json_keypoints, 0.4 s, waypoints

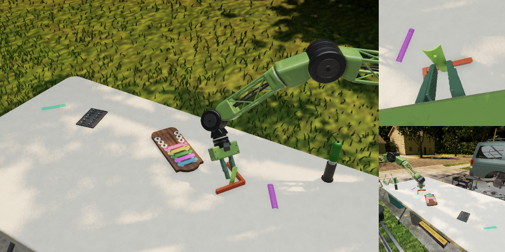R 1051 -36 48, -22 64 -74, 95 32 0, 22. Base. Camera 1367 1059 1123, -10 -80 -59, -99 12 1
{"arm": {"points": [1076.6, -112.6, 136.1, 1030.7, -42.9, 47.4, 1070.8, -29.1, 47.6]}, "base": [0.0, 0.0, 0.000]}

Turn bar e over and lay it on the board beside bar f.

{"arm": {"points": [1076.4, -107.7, 155.0, 1032.9, -42.8, 62.0, 1067.2, -30.4, 61.8]}, "base": [-0.1, 0.0, 0.000]}
